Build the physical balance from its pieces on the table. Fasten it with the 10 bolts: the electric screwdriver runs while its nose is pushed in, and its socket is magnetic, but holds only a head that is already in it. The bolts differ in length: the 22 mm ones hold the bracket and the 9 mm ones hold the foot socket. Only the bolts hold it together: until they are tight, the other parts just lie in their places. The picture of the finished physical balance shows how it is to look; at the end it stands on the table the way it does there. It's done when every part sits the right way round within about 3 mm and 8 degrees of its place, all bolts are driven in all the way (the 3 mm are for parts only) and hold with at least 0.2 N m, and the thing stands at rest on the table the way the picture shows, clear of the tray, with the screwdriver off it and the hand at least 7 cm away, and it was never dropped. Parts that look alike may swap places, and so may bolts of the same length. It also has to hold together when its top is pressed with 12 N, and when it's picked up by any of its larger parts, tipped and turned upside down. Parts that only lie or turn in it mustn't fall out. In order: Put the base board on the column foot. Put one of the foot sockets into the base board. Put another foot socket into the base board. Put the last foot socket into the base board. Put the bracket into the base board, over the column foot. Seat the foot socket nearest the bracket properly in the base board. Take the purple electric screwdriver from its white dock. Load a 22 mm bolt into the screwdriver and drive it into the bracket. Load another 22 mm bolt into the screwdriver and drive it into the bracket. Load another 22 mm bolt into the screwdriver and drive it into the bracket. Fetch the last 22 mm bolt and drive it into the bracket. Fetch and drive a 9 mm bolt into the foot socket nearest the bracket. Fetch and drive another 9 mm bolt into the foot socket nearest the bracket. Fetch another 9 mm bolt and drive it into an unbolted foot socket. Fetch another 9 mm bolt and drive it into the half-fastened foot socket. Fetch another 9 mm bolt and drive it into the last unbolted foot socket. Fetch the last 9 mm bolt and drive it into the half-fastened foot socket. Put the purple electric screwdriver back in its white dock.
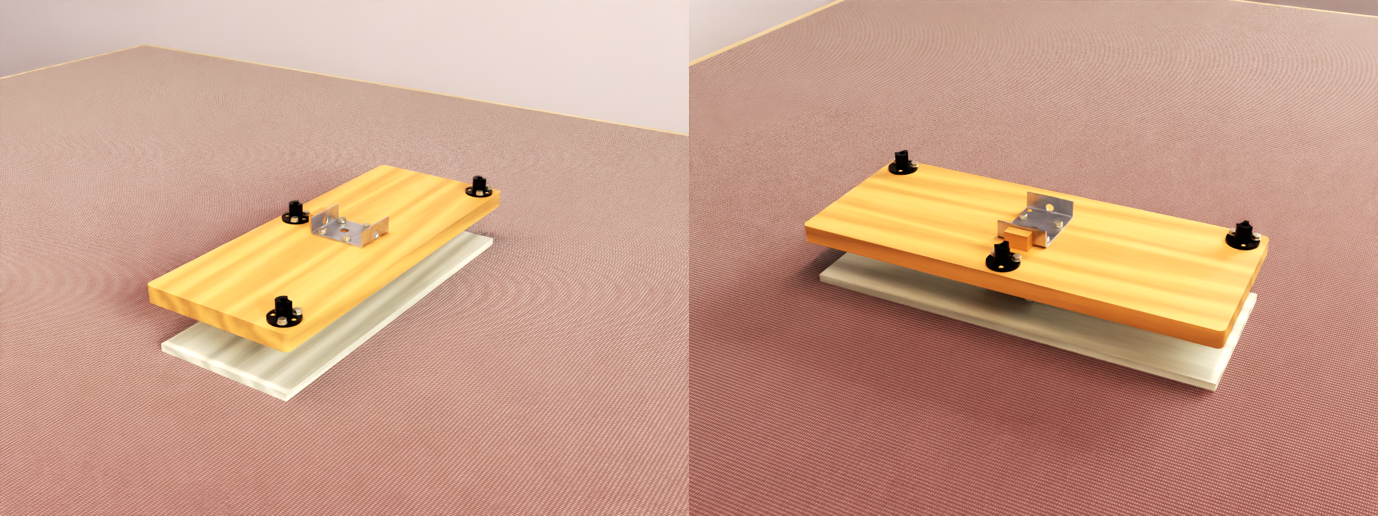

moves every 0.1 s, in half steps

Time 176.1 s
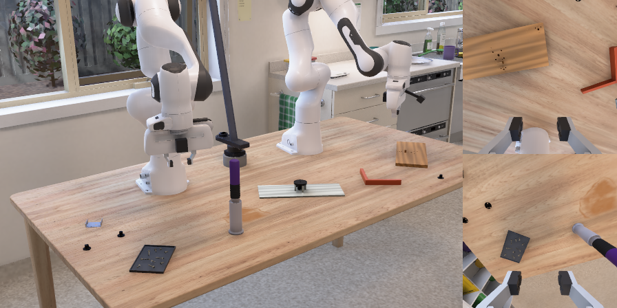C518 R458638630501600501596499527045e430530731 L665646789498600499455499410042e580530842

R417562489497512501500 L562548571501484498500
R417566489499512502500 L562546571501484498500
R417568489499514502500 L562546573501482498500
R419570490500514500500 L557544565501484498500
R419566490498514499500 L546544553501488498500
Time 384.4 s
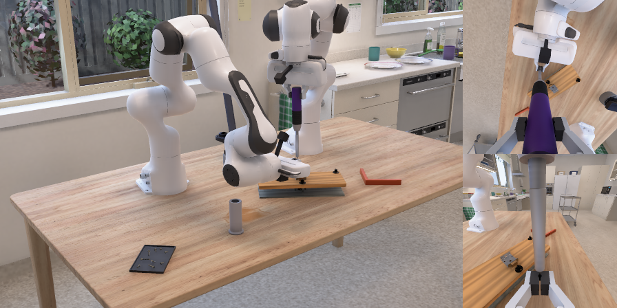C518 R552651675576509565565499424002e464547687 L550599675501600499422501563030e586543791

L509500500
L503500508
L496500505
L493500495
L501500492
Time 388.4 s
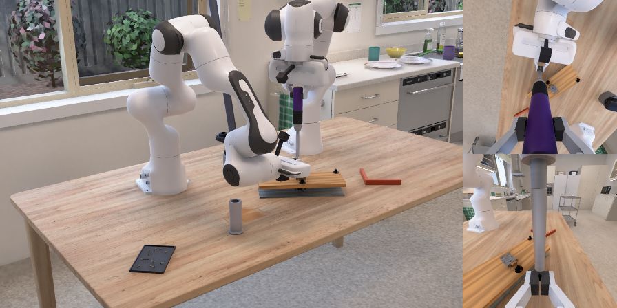C518 R552651675576509565565499424002e464547687 L551599675499600499422500563030e586542792

L500500504
L494500499
L497500497
L506500496
L508502501
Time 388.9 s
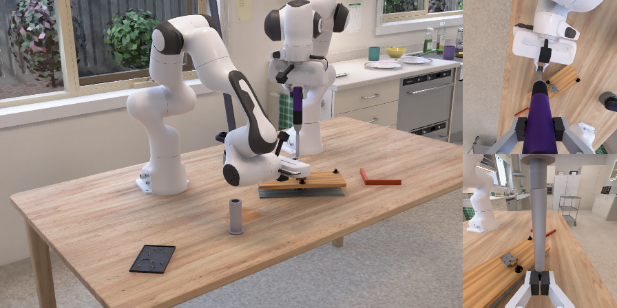C518 R552651675576509565565499424002e464547687 L551599675499600499422500563030e586543792

L501502507
L496502505
L495500496
L502500495e508510486
L509500500
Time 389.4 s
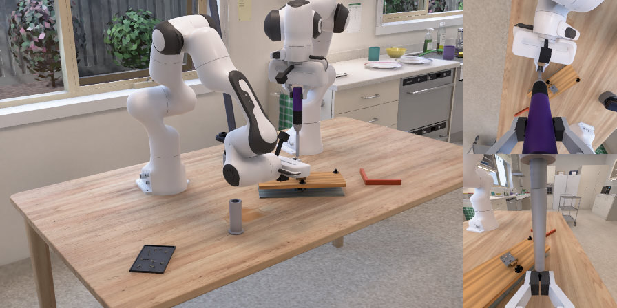C518 R552651675576509565565499424002e464547687 L551599675500600499422500563030e587543791

L507500503
L499500502
hold
hold
hold
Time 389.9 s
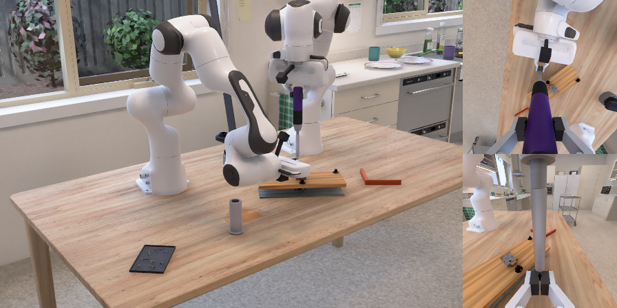C518 R552651675576509565565499424002e464547687 L551599675499600499422500563030e587543791

hold
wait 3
L501500503
L505500504
L504500506
L497500503
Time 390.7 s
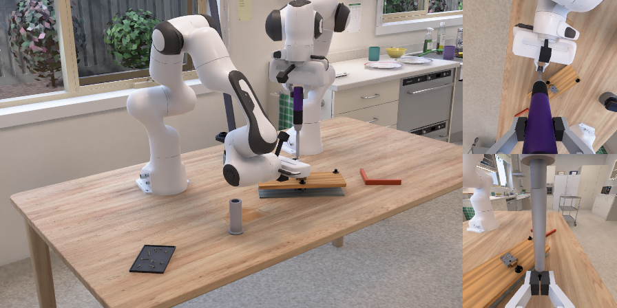C518 R552651675576509565565499424002e464547687 L551599676499600498422500563030e587542792

L492500499
L498500495
L508500497
L507502503
L500500509
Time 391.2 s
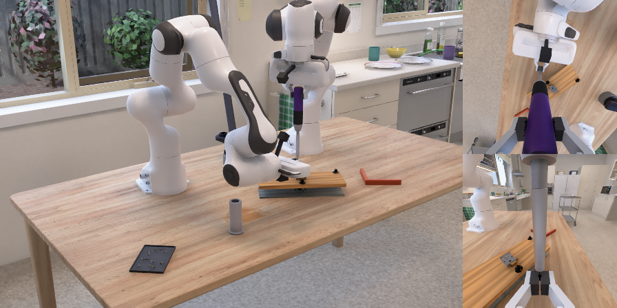C518 R552651675576509565565499424002e464547687 L552599675499600499422500563030e587543792

L494500504
L495500496
L504502495
L511502500
L505500502
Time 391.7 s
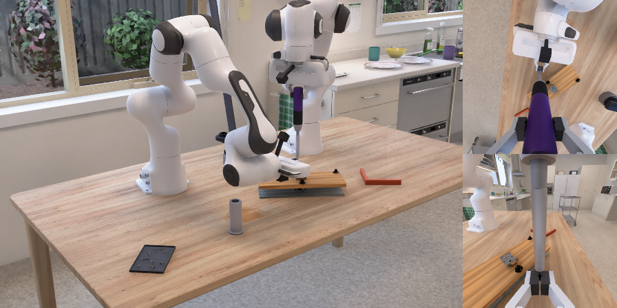C518 R552651675576509565565499424002e464547687 L552599675499600499422500563030e587543792

L498500504
hold
hold
hold
hold
L500502500
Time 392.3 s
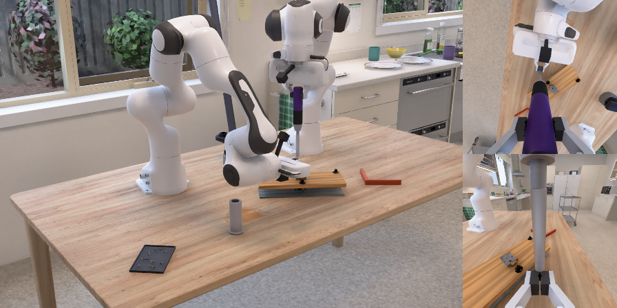C518 R552651675576509565565499424002e464547687 L551599675499600498422500563030e587543792

hold
hold
L501500503
L505500504
hold
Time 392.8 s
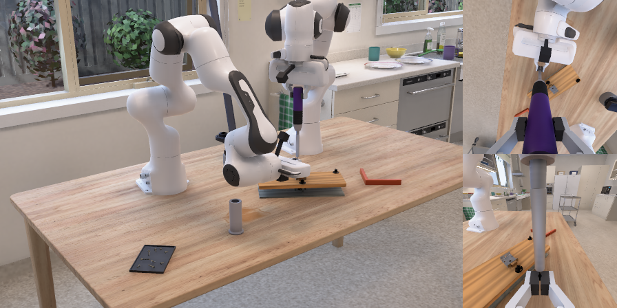C518 R552651675576509565565499424002e464547687 L551599676499600498422500563030e587542792

L497502501
L493502497
L500502496
L508502497
L506502507500498500500
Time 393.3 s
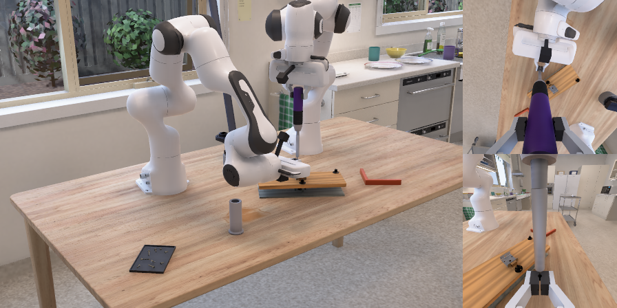C518 R552651675576509565565499424002e464547687 L551599675499600499422500563030e587543791

L499502508
L493502501
L498502495
L506500496
L508500501
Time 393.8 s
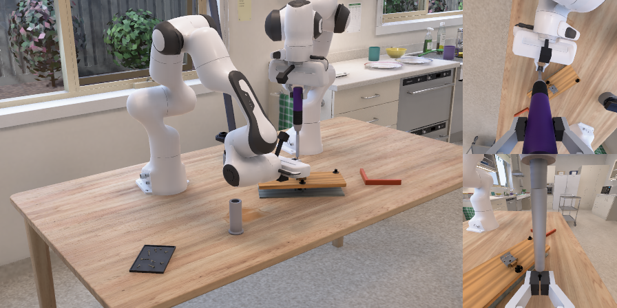C518 R552651675576509565565499424002e464547687 L551599675499600499422500562030e587543791

L503500503
L497500501
hold
L500502500
hold
hold
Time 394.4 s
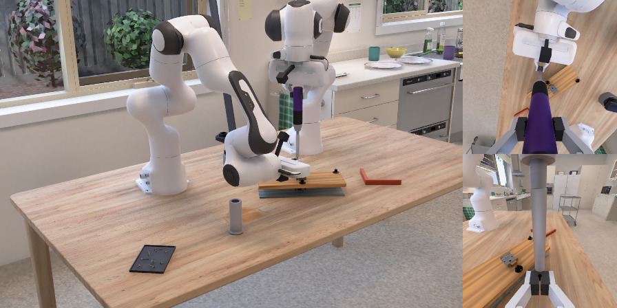C518 R552651675576509565565499424002e464547687 L551599675500600499422500562030e587543792

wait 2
L500500500
L502500501
L505500504
hold
L496500500
L495500498
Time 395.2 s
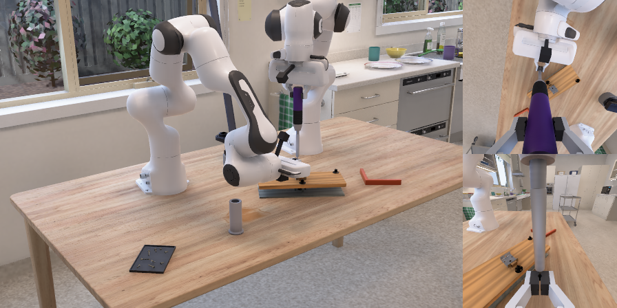C518 R552651675576509565565499424002e464547687 L551599675500600499421501562030e587543792

L502500495
L508500497
L504502506
hold
L494502499
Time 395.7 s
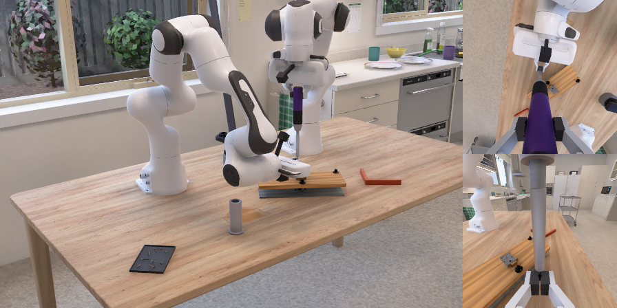C518 R552651675576509565565499424002e464547687 L551599676500600498422501562030e587542793

L499502493
L506502496
L508500501
L504500502
L497500501
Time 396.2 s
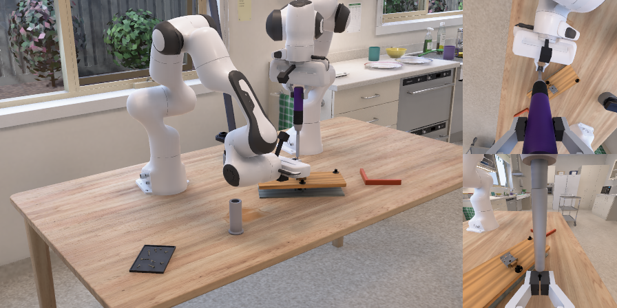C518 R552651675576509565565499424002e464547687 L551599675499600499422500562030e587543792

hold
hold
L500502500
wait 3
L500500500
L503498503
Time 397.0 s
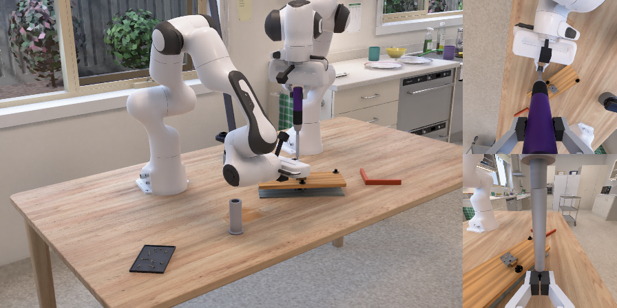C518 R552651675576509565565499424002e464547687 L551599675500600499422500562030e587543791

L507500505
L502500505
L494500499
L495500498
L504502495
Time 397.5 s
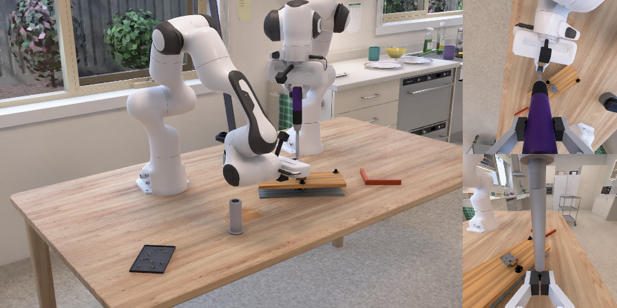C518 R552651675576509565565499424002e464547687 L551599675500600499422501562030e586543792

L509502500
L504502506
L498500505
L493502497
L501502494
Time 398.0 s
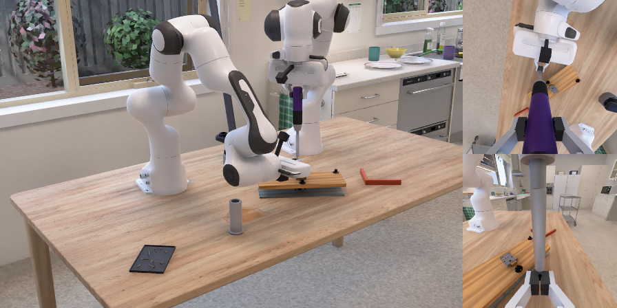C518 R552651675576509565565499424002e464547687 L551599675500600499422501562030e587543792

L508502497
hold
L502500501
L497500501
L497500501
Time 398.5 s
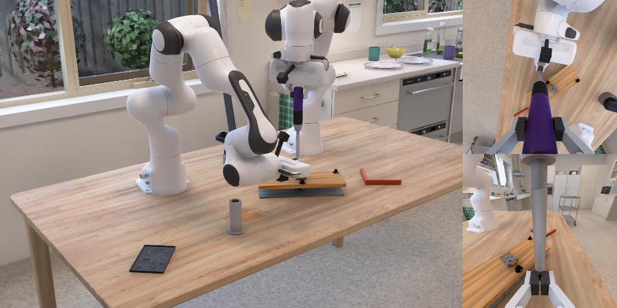C518 R552651675576509565565499424002e464547687 L551599675499600499422500562030e587543791

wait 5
L500494500
L503484503
L513470510
L528460521
L545464536
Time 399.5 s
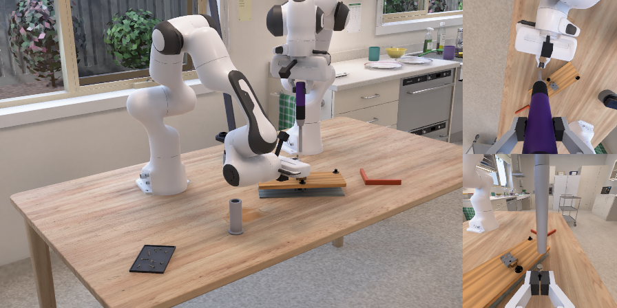C518 R552651675576509565565499424002e463547687 L554594677500600499422501562030e587541794

R497500497 L566472549
R486498487499500502500 L578480556
R468496473499500506500 L580484557
R447494457498502519500 L576486556
R432494446496502529500 L571486551
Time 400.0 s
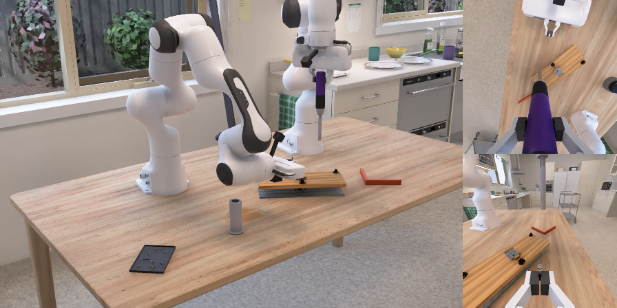C518 R545650669575514564565503424002e460545688 L573589691500600499422500562030e582533813

R422492439495504535500 L554490541
R417490437496506540500 L536494527
R416490437496506540500 L516496514
R419492440494506539500
R419496440495508537500
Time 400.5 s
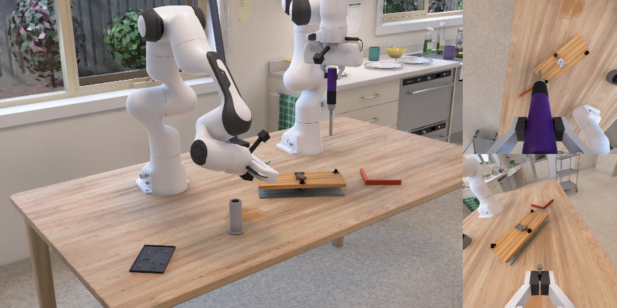C518 R524648653569541559556521420002e452539696 L582588698500600499421501562030e579531819

R418498439495510537500
R416504438494512539500 L500498500
R416508438492512538500
R418514439491512535500
R419522442491514535500
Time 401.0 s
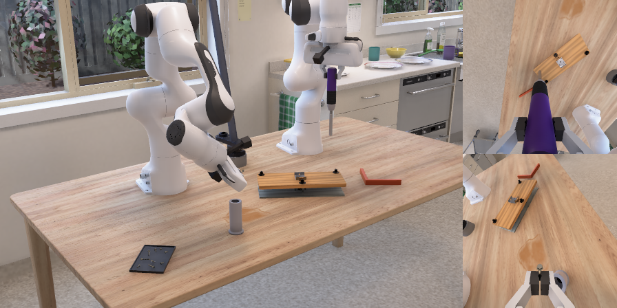C518 R504649639559563550540532414002e447537699 L582588698500600499422501562030e579531819

R419530442491516535500
R419534440491518535500
R419540440489518535500
R423542442487518534500
R425548443487518534500
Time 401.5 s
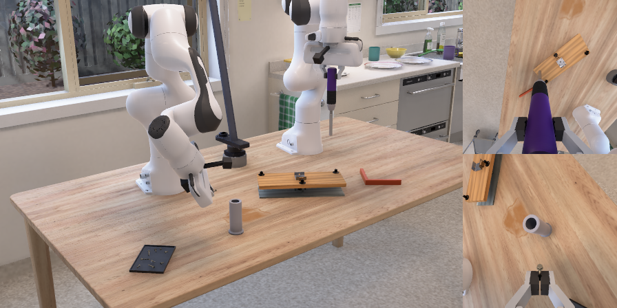C518 R480658622542584535513533406002e446538695 L582588698500600499421501562030e579531819

R427554442487520534500
R428558444486520531500
R428560446484520530500
R430560447483522529500
R432560446483522529500
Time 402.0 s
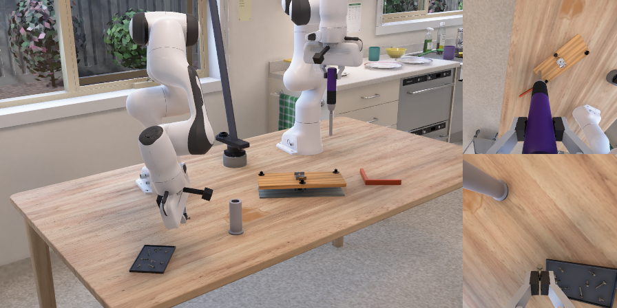C518 R461672607522596518486521403002e449544685 L582588698500600499421501562030e579531819

R430558445481522529500e512534457
R431558448482522527500
R440560458481520524500
R459558469485516519500
R479548484491508511500
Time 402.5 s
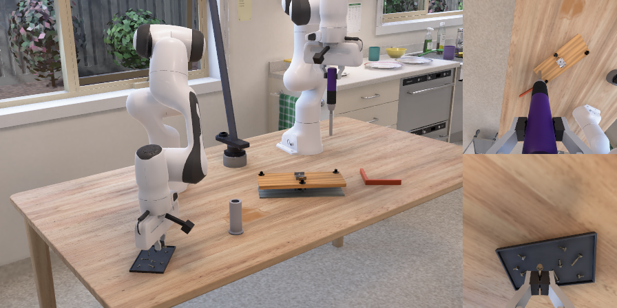C518 R445687595502600501465502406002e453554674 L582588698500600499421501562030e579531819

R493532495496502505500
R502518501
R502508501
R500506500
hold
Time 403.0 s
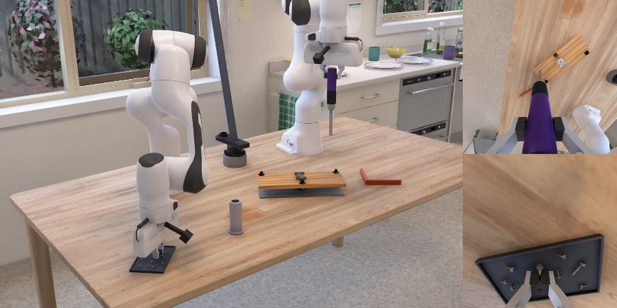C518 R444692594500600499465499406002e454557672 L582588698500600499421501562030e579531819

R500506500
R500504500500500500514
R500504500500500500509
R500500500
hold
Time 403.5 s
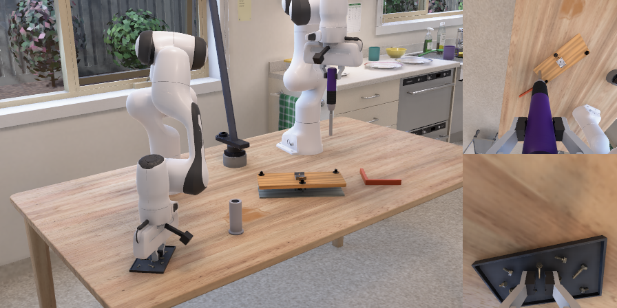C518 R444693594500600499465499407011e454557671 L582588698500600499421501562030e579531819

hold
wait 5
R500498500
R500494500
R500488500
R500484500
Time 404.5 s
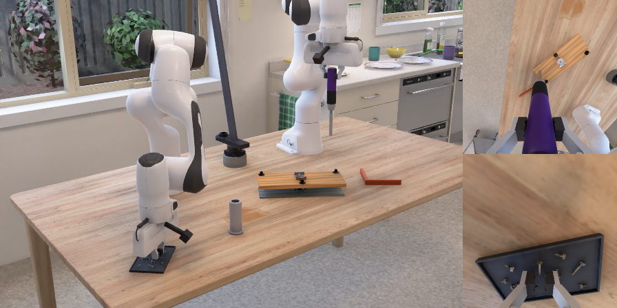C518 R444691594500600499465499406011e454557672 L582588698500600499421501562030e579531819

R500484500
hold
hold
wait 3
R500500500500500500503
R500490500
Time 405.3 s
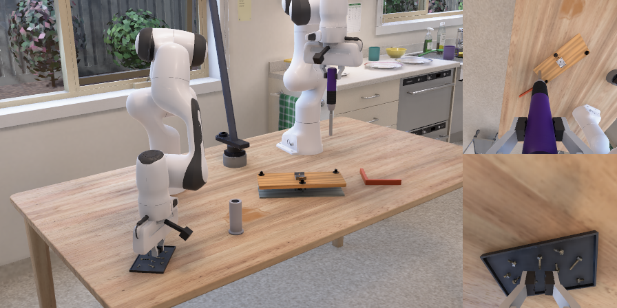C518 R444690594500600499465499407012e454555673 L582588698500600499421501562030e579531819

R498478499
R498480499500500500494
R499500502
R501516503
R500520500
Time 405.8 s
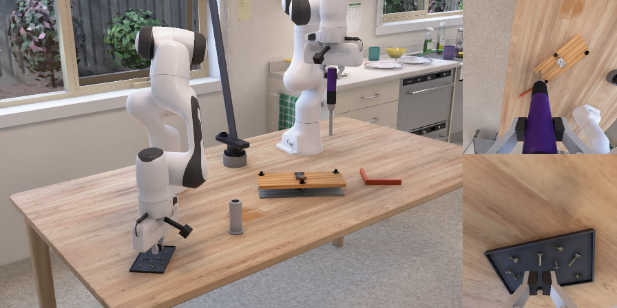C518 R444689595500600499465499407005e454554674 L582588698500600499421501562030e579531819

R500516500
hold
hold
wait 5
R500506500
R501514498
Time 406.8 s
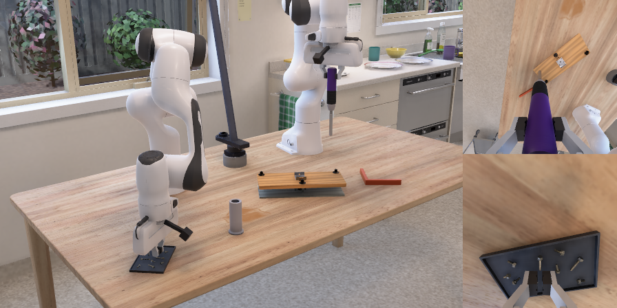C518 R444690594500600499465499407005e454556673 L582588698500600499421501562030e579531819

R500514500
R500508500
R500504500
R500506500
R500506500
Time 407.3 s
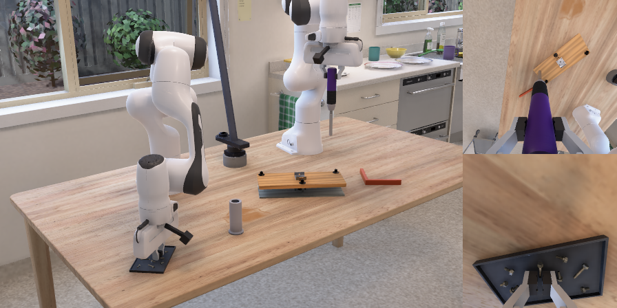C518 R444693595500600500464499407005e454557671 L582588698500600499421501562030e579531819

R500504500
R500502500
hold
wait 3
R500500500500500500494
hold
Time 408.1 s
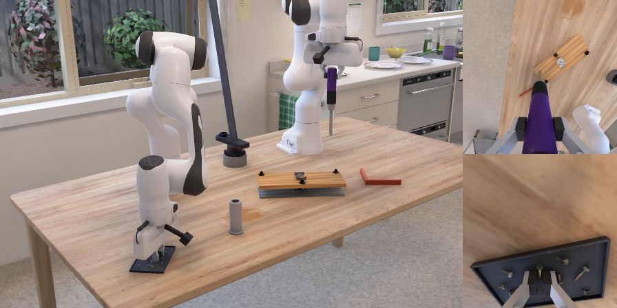C518 R444694594500600499464499407003e454558671 L582588698500600499421501562030e579531819

hold
hold
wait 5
R500494500
R500486500
R500474500
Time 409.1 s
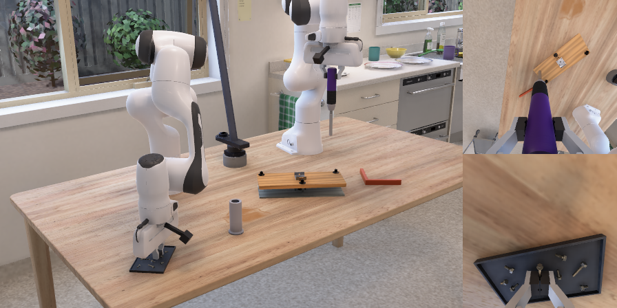C518 R444692594500600499465499407002e454557672 L582588698500600499421501562030e579531819

R500470500
R500478500
hold
hold
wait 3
R507490505501498498500
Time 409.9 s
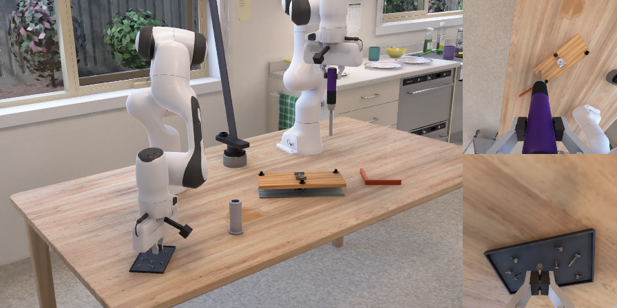C518 R444688595500600499464499407002e454554674 L582588698500600499421501562030e579531819

R517478512502498496500
R534458522507492490500
R548446535514484484500
R557438543518480479500
R564442548519478476500
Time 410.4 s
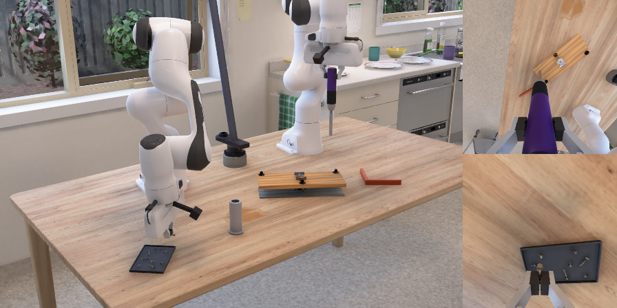C518 R454677602510599508475510404002e451546682 L582588698500600499421501562030e579531819

R567444552518478473500
R570446555517478471500
R574446555516478470500
R576446556516480470500
R578446556516480470500
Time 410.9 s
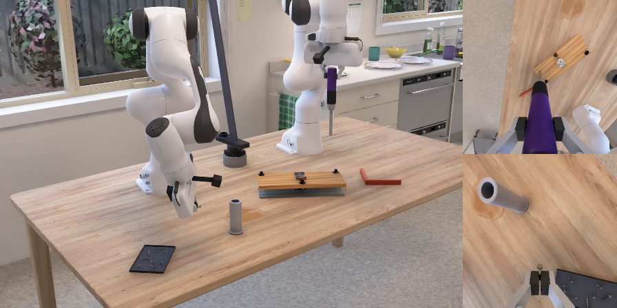C518 R472663616531592525499527404002e447539693 L582588698500600499421501562030e579531819

R577448558514480469500
R579454559512480468500
R579458559513480466500
R579464559513482466500
R581472558511484465500
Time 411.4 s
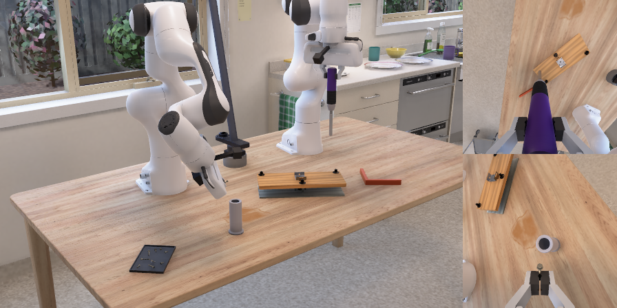C518 R493652631549577542525534409002e446536700 L582588698500600499421501562030e579531819

R583478559509484465500
R584482561509484465500
R583488563508486462500
R583496563508488462500
R583500563508488462500
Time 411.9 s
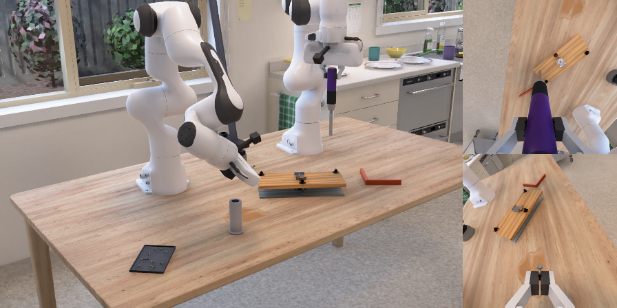C518 R515648647563555554547528416002e450537700 L582588698500600499421501562030e579531819

R583500563507490464500
R583504563505490463500 L495498496501508498500
R583508563506492461500 L489498491501518498500
R584512561506494461500 L479498484502530501500
R582514561504496462500 L472498479502544501500
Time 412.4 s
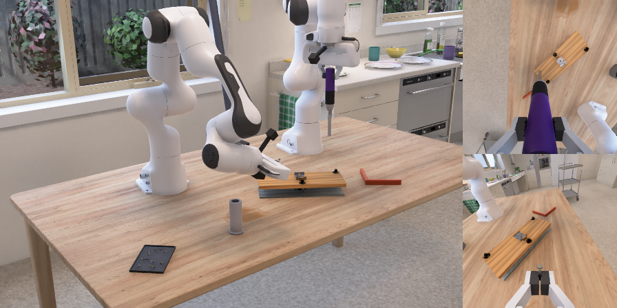C518 R537649663572529562562513422002e457541694 L579588696501600500430501571030e580532817

R572512556504496467500 L467500475500554500500
R560508546504498471500 L461498474500556500500
R546504534503500477500 L461498474500558500500
R531504523502500486500 L464498473500558500500
R516502509501500492500 L463500470500560500500
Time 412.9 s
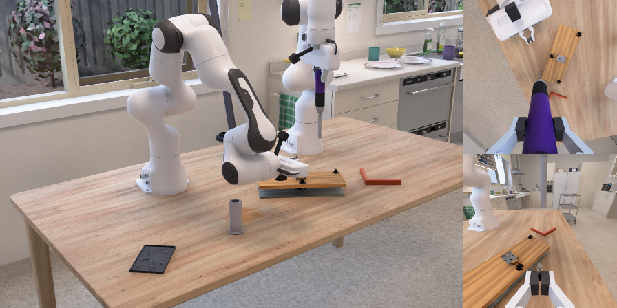C518 R552651674576511565565500424002e464547688 L570588689501600500476500597030e584534809

L461500470502560501500
R500500500 L463500470502558501500
L464498473500558500500
L461498474500560500500e515520461
L462500472500558500500
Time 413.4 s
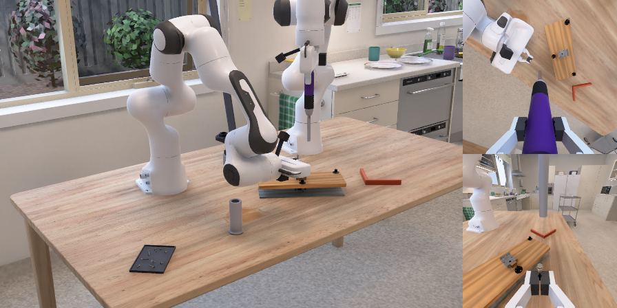C518 R552651675576509565565499424002e464547688 L561588682501600501527499596030e587539798

L466506472499556502500
L465508476501554503500
L471512481500542500500
L480516487500526500500
L491518491500512500500
